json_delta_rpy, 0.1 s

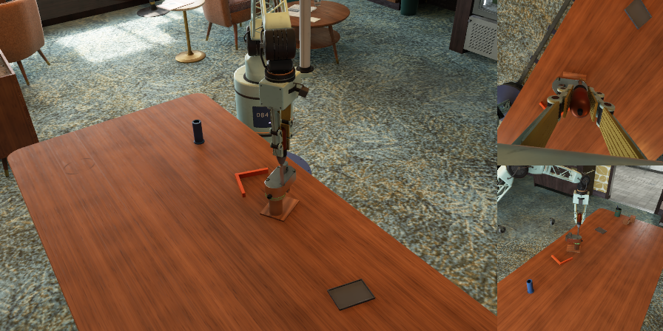R 957 24 289, 0 -1 -100, 85 -53 0, 36. Base. Camera 2319 -60 1161, -82 -2 -57, 2 100 -6

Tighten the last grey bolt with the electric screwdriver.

{"arm": {"position": {"x": -0.5, "y": 1.2, "z": 4.6}, "grip": 0.00}}
